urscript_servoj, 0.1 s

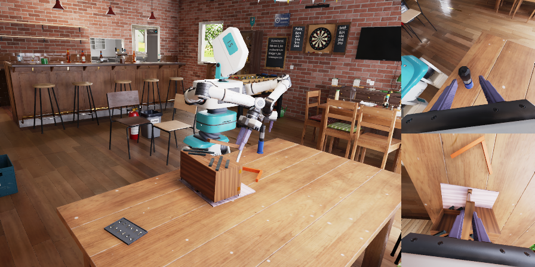R joints 109 30 -112 93 -85 102 -25, 475 -253 956, -4 -45 -89, 99 -11 0, 23. L joints 111 23 -116 108 -61 100 26, 312 191 942, -37 44 -82, 77 64 0, 66. Torso joints 340. Base. Camera 1383 -1339 1457, -71 64 -30, 66 75 4
servoj([1.9041, 0.5166, -1.9559, 1.6253, -1.4869, 1.7748, -0.4382]) # right
rq_move(210) # right
servoj([1.9326, 0.4059, -2.0187, 1.8804, -1.0584, 1.7465, 0.4482]) # left
rq_move(123) # left
set_torso([0.340])
set_base([0.000, 0.000, 0.0000])

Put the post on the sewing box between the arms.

servoj([1.8931, 0.5141, -1.9612, 1.6259, -1.4959, 1.7663, -0.4325]) # right
rq_move(230) # right
set_base([0.000, 0.000, -0.0003])
